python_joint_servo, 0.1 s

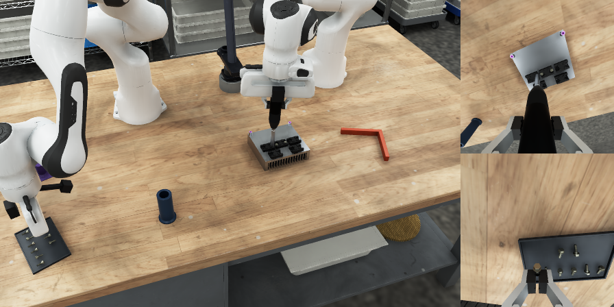R joints -11 31 -24 127 29 27 18, 490 -689 48, 1 1 -100, 97 25 1, 3. L joints 21 5 25 134 -3 42 28, 413 -6 203, 0 0 -100, 34 94 0, 34. Camera 1307 -427 917, -70 22 -68, 30 95 0
right.servo_j([-0.196, 0.548, -0.414, 2.209, 0.499, 0.473, 0.316])
right.gripper.move(0.003)
left.servo_j([0.360, 0.080, 0.443, 2.346, -0.046, 0.727, 0.486])
left.gripper.move(0.034)

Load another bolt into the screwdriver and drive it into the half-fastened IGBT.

right.servo_j([-0.159, 0.496, -0.413, 2.258, 0.510, 0.487, 0.366])
right.gripper.move(0.005)
left.servo_j([0.359, 0.068, 0.444, 2.340, -0.037, 0.746, 0.480])
left.gripper.move(0.000)
